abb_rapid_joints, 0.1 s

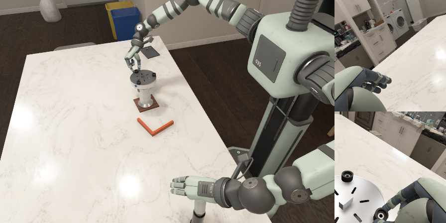R joints 118 56 18 70 -8 -40 -45, 558 -389 952, -11 46 -88, 97 24 0, 8, tips 14 23 104, 13 51 106, 6 37 56, -8 35 50. L joints 141 57 9 94 -5 -30 -51, 539 313 1028, -1 -45 -89, -92 36 -17, 81, tips 13 9 104, 18 -86 105, 4 -88 105, -10 -88 102. Torso joints 765. Base. Camera 691 588 1613, -21 -68 -70, -95 30 -1
T_ROB_R: MoveAbsJ [118.0,55.5,17.6,70.3,-8.0,-40.4,-44.6], vmax, fine, tool0;
T_ROB_R: g_MoveTo 7.8;
T_ROB_R: Set_thumb [13.5,23.3,104.5];
T_ROB_R: Set_index [13.1,50.9,105.9];
T_ROB_R: Set_middle [5.6,36.5,56.0];
T_ROB_R: Set_ring [-8.1,35.2,49.8];
T_ROB_L: MoveAbsJ [140.9,56.8,9.1,93.6,-5.2,-29.8,-50.7], vmax, fine, tool0;
T_ROB_L: g_MoveTo 80.6;
T_ROB_L: Set_thumb [12.8,9.1,103.7];
T_ROB_L: Set_index [17.5,-86.0,105.3];
T_ROB_L: Set_middle [3.5,-87.7,105.4];
T_ROB_L: Set_ring [-10.3,-87.9,102.5];
Set_torso [765.2];
Set_base [0.0,0.0,0.0];

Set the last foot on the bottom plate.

T_ROB_R: MoveAbsJ [118.3,54.5,15.2,70.1,-11.1,-40.2,-42.5], vmax, fine, tool0;
T_ROB_R: g_MoveTo 0.0;
T_ROB_R: Set_thumb [13.3,30.4,103.3];
T_ROB_R: Set_index [13.9,44.3,103.5];
T_ROB_R: Set_middle [5.5,36.4,56.5];
T_ROB_R: Set_ring [-8.0,35.2,49.7];
T_ROB_L: MoveAbsJ [140.8,56.8,9.1,93.6,-5.3,-29.8,-50.7], vmax, fine, tool0;
T_ROB_L: Set_thumb [13.1,9.8,103.2];
T_ROB_L: Set_index [17.6,-88.1,105.2];
T_ROB_L: Set_middle [3.5,-87.5,105.4];
T_ROB_L: Set_ring [-10.4,-87.9,102.5];
Set_base [-0.2,0.0,0.0];
